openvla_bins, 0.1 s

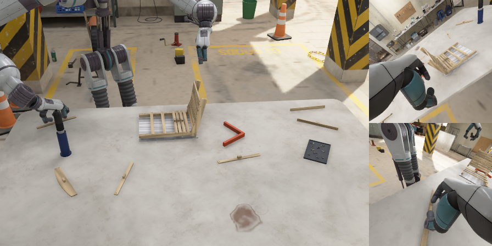R -633 -14 1770, -9 69 72, 89 -28 37, 15, tips 24 33 134, 26 83 136, 9 54 92. L 84 -311 1827, 0 84 54, 0 -54 84, 15, tips 24 -33 133, 26 -82 135, 9 -55 93. Base. Camera 966, 0 -84 -54

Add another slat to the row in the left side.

128 130 129 128 128 128 33 128 128 128 128 128 128 128 128 128 128 128 128 128 128 128 31 128 128 128 128 128 128 128 128 128 128 128 128
